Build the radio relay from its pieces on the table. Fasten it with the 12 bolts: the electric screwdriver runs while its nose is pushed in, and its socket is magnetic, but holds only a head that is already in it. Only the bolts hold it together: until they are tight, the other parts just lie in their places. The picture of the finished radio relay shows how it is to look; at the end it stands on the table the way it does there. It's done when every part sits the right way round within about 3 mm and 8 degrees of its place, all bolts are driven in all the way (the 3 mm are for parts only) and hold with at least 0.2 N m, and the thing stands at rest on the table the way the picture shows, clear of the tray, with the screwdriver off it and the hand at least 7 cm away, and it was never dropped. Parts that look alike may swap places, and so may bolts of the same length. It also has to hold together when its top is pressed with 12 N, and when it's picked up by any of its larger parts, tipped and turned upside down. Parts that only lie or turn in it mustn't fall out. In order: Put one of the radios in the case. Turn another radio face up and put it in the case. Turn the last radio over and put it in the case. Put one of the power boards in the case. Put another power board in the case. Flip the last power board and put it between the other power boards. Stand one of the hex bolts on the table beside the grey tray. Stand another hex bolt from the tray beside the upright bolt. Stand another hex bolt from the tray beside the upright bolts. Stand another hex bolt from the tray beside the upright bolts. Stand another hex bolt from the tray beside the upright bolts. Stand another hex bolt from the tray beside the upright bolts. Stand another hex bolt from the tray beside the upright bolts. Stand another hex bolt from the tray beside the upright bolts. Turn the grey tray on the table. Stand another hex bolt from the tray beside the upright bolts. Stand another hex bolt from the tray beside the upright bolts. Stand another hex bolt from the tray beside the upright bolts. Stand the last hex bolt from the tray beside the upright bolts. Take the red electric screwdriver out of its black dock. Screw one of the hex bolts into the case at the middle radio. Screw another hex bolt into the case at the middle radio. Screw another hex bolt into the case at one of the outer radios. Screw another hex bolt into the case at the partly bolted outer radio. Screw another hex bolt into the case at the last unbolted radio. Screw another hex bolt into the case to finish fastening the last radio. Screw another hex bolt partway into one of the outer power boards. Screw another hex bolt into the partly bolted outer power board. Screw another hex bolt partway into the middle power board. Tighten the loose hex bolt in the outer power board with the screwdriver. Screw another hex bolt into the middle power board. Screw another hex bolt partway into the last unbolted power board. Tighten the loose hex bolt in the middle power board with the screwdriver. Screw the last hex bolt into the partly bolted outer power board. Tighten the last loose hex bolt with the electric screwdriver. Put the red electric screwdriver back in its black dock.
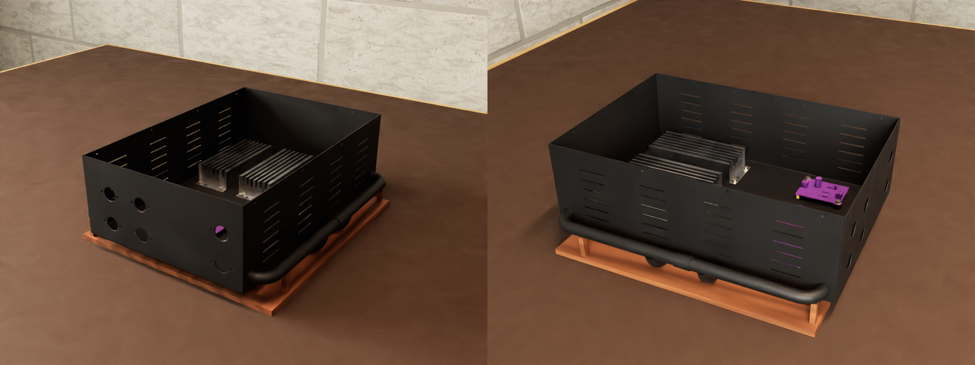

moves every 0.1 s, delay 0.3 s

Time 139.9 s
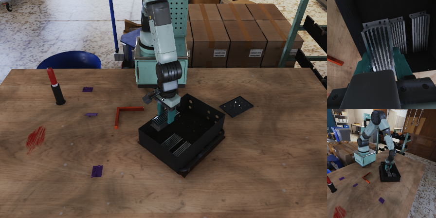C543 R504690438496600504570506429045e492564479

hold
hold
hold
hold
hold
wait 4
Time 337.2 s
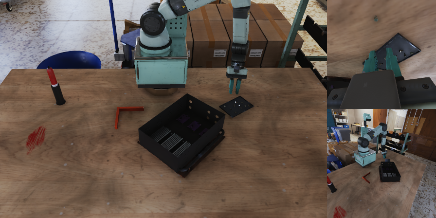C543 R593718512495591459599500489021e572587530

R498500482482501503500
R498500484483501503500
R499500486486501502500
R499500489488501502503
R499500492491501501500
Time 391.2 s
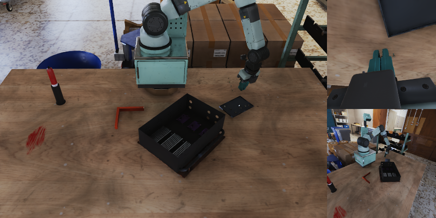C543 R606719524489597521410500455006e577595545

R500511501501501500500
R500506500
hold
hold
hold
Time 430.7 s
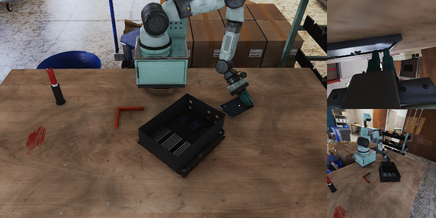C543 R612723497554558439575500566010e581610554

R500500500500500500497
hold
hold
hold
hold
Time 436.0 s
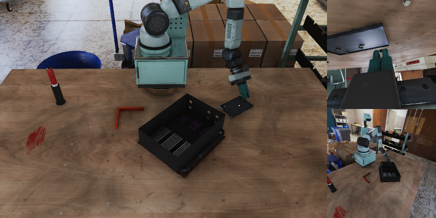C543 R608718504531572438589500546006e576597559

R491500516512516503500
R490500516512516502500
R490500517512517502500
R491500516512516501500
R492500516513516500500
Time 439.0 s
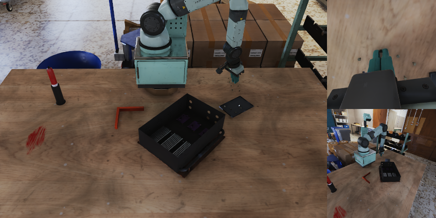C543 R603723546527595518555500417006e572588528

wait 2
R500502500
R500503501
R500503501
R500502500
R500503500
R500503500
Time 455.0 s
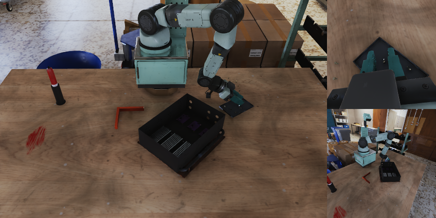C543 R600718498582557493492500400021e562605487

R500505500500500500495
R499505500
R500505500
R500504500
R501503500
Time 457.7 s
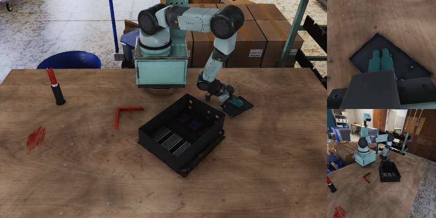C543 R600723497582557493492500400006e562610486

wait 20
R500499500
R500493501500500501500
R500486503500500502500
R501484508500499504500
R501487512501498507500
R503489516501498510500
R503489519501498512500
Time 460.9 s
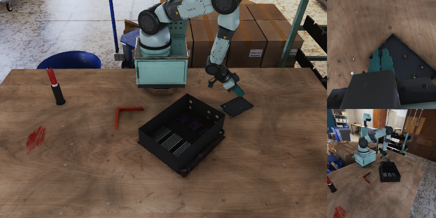C543 R602713508567574497496500400006e562591497

R504494532500497520500
R504497533500496520500
R504500532500496520500
R504503532500497520500
R503505532499497520500
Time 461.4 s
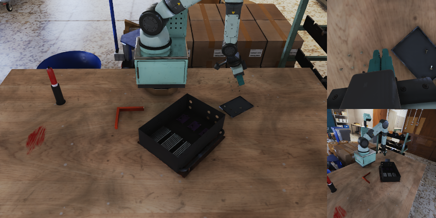C543 R604709523541591500501499400006e563576519

R502508532498496521500
R503510531498496521500
R503512530498497520500
R503512529498497518500
R502512526499497516500
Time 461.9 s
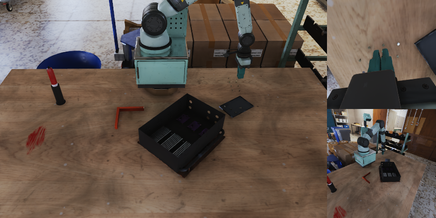C543 R606712540503600500508500400006e567578541

R502512521499498514500
R501513517499498511500
R500512514499499508500
R500513509499499505500
R500515505
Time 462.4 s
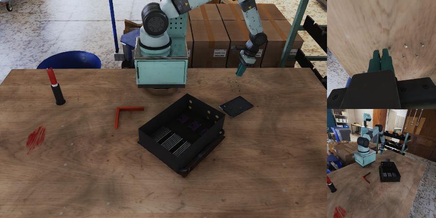C543 R607718554474597497513500401006e575593553

R500511501500500501500
R500504500
R500500500
hold
hold
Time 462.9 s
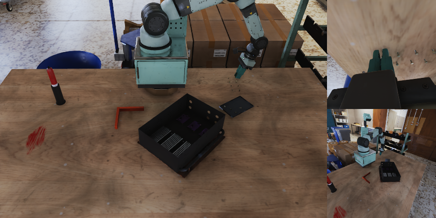C543 R607724557468595495514500401006e578602556

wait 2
R500501500
R500502500
R500503500
R500503500
R499503500
R499503500
R500503501
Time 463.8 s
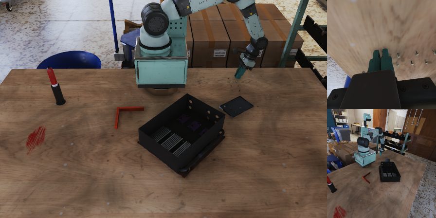C543 R607724557468595495514500401006e578602556

hold
R500500500
R500500500
hold
hold
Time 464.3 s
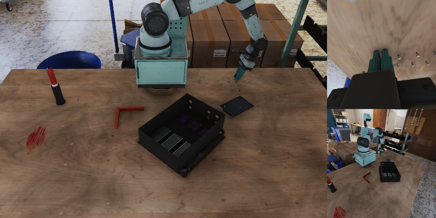C543 R607725557468594495514500401006e579603556

hold
hold
hold
R500500500500500500508
hold
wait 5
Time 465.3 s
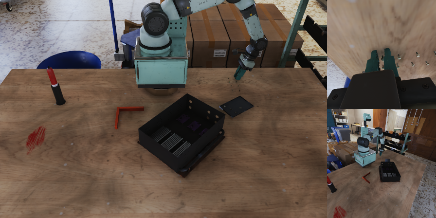C543 R607725557468595495514500401014e579603556

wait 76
R500496500
R500490500
R499487498500499499500
R498488495500498499505
R496491489500497498500
R494493483501496497504
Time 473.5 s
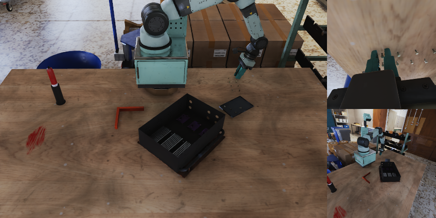C543 R607723557468595495514500401014e578602556

R491494475501494496500
R489496469501492495500
R487496462502490493503
R485496457502489492506
R483496454503488492500
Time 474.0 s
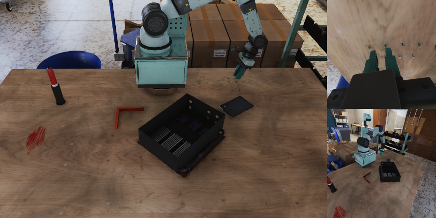C543 R604719548473596494521500402018e576594552

R483496454503488492507
R483495453503488492500
R483495454503488492500
R485496459503490493500
R488497466503492495500
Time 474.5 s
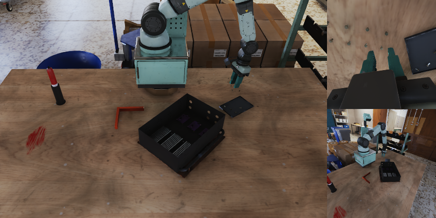C543 R596717526488599495541500409027e571585536

R491498472503493496500
R493498478502495497506
R495499488501497498500
hold
R500500499500499500497
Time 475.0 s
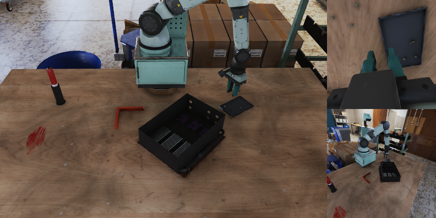C543 R589715508499600500555500416027e564580515

hold
hold
hold
hold
hold
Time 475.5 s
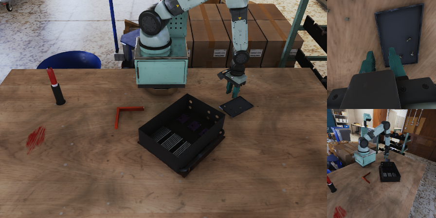C543 R588715506500600500557500418030e562579511

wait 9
R500501500500500500493
R499507500
R499517500500501500500
R499521500500501500493
R499520500
R500513500500500500493
R500506501
hold
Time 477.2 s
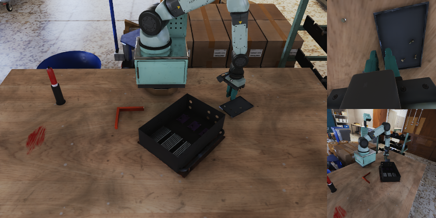C543 R588720506500600500556500417017e565584511

hold
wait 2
R500501500
R500502500
R500503500
R501503500
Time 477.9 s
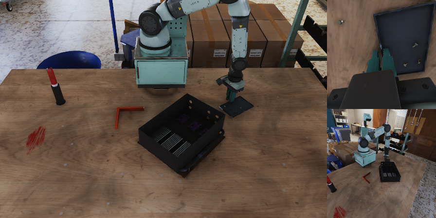C543 R588724506500600500556500417010e567586511

R501503500
R500503500
R500503500
R500503500
R500503500
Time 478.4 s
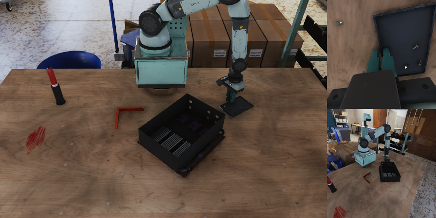C543 R588725506500600500556500417010e567588511

R500500500
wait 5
R500500500500500500490
hold
hold
hold
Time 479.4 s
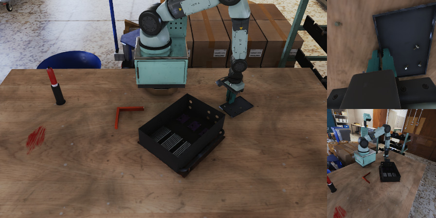C543 R588726506500600500556500417010e568588511

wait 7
R500500500500501500500
R501500500500502500500
R502500500500503500500
R503500500500505500500
R504500499500506500500
R504500498501507499500
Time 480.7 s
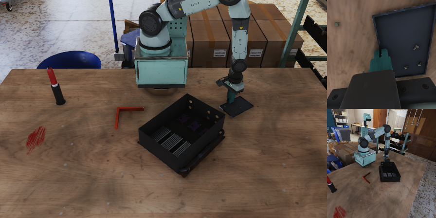C543 R588726506500600500555500417003e568588511

R505500497500508499500
R505500497500508499500
R505500497500509500500
R505500497500510500500
R506500497500510499500
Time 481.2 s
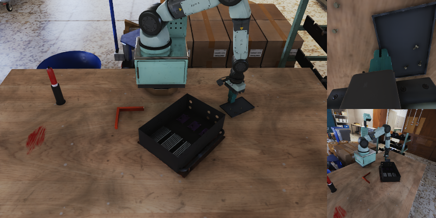C543 R590726506500600500548500412003e568589511

R506500496500511499500
R506501496500512500500
R506501497500512500500
R506500497499512500500
R507500496499512499500
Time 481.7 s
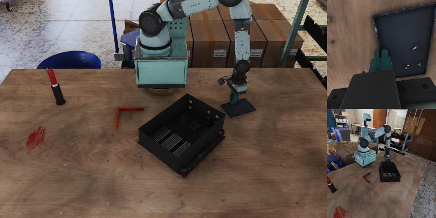C543 R593726505500600501535501406003e568589511

R506500496500512499500
R506501496500511499500
R507501497499512500500
R507501497499512500500
R507501497500512499500
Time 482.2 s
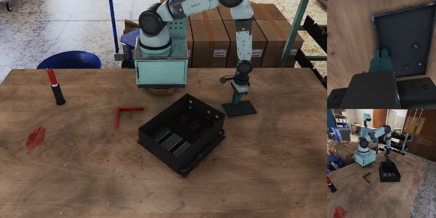C543 R595726504500600501518501402003e569590511

R506501497501511498500
R507501497500512499500
R507501497499511500500
R507501497500512499500
R506500497500511499500
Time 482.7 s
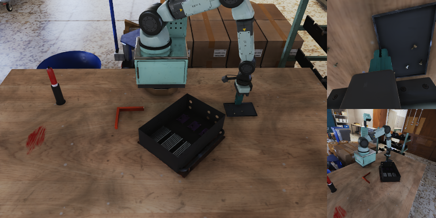C543 R598726503500600501502501400003e570591512

R506500497500512499500
R506500497499512500500
R505501497500511500500
R506501497500511500500
R507500497500512500500
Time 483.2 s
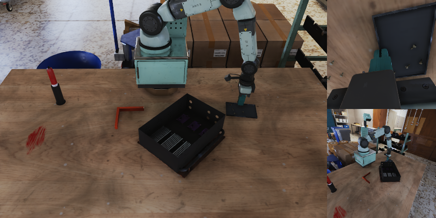C543 R601726501500600500484500401003e571592513

R507500498500511499500
R507500497500511499500
R506500497500511499500
R506500498500511499500
R506500498500511499500
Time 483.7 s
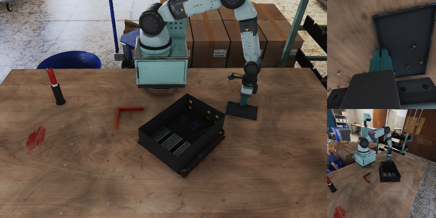C543 R604726500499600500468500405003e572593515

R506500499500511500500
R506500498500511500500
R506500498500511500500
R505500498500510499500
R505500498500510500500
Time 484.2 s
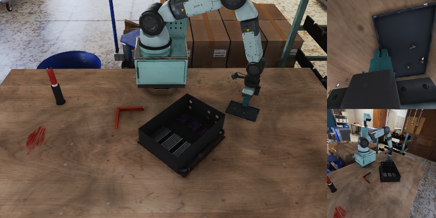C543 R606726499500600500454500411003e573595516

R505500498500510500500
R505500498499509500500
R504500498499509499500
R504500499500508499500
R504500499500507499500
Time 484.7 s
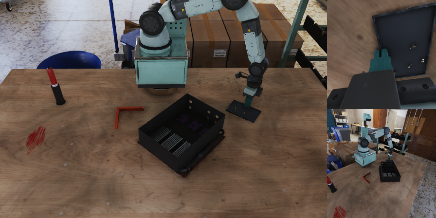C543 R609726498500600500439500420003e574596517

R504500499500507500500
R503500499500505500500
R503500499500505500500
R502500499500504500500
hold
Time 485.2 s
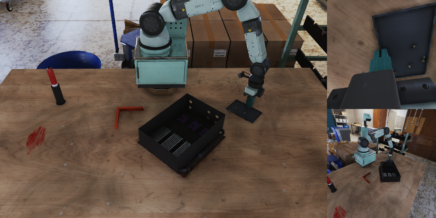C543 R611726497500600500431500427003e575597519

hold
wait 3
R500500500500501499515
R500500500500501499511
hold
hold
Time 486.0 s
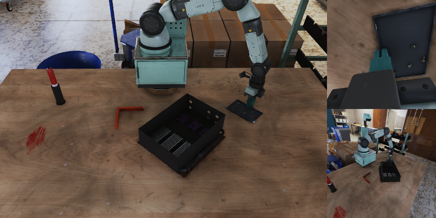C543 R611726497500600500429500429003e575597519

R500500500
hold
hold
hold
hold
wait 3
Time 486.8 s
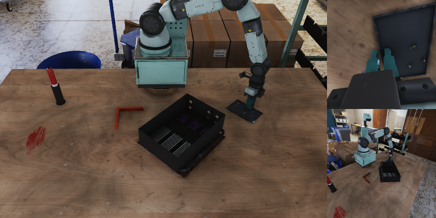C543 R611726497501600500428500430014e575597519

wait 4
R500498500500500501503
R499492500
R499486499501500501514
R497486497503500503500
R496488495505500505518
R493490493507500507500
R492490492509500508527
R490491490510500510500
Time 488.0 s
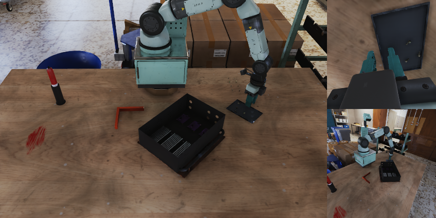C543 R611721496497600503429500430035e573594518

R490491489510500510525
R491491490509500509500
R492492492508500508511
R493494494507500507500
R495496495505500505500
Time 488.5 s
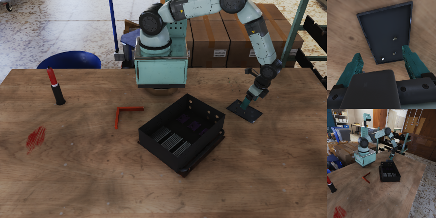C543 R606716491482597518428500430085e572597511

hold
hold
hold
hold
hold
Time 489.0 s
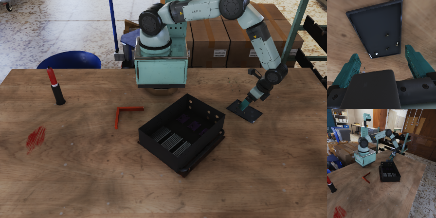C543 R604714489474593526428500430094e571601505

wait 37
R499499500
R499494500
R500487500501501500497
R500487500502502501507
R500491499502503502490
R500496499503505503495
R500499499504507504487
R500502499506510505500
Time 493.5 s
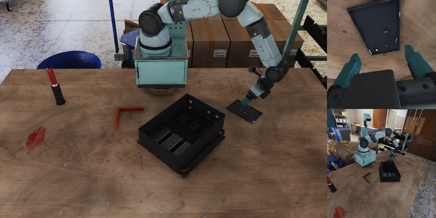C543 R603710489474593528428500431091e570598505

R500504499507511505481
R499506498509513506500e500523485
R499508498510514506490
R499508497511515506500
R499508497512516506490
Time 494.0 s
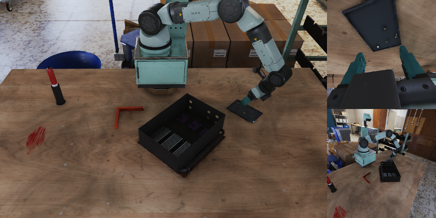C543 R603709488472588539419500442067e570603501

R500508498512516505500
R500508498512516504491
R500507498511515503500
R499507497511515502494
R500506498510513502500
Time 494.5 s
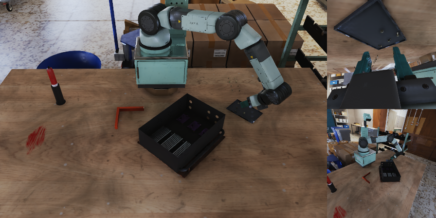C543 R603713487477575562406500465047e568617491

R499506497509511501496
R500505498507508501500
R500504498505506500500
R500503499503504500500
hold
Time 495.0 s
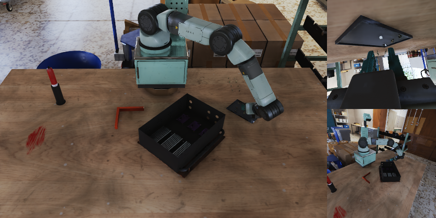C543 R603717486491562578401500489028e563627482

hold
hold
hold
hold
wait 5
R500500500500500500484
